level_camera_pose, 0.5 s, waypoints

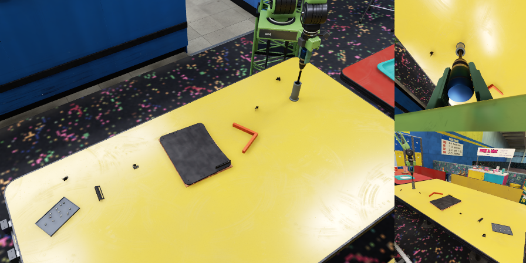R 475 970 1339, 1 100 1, 38 0 -92, 36. Base. Camera 1971, -2 73 68, 100 3 0
R619742585501600501538500408036 B500500500

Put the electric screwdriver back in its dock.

R619761585499600498539498408001
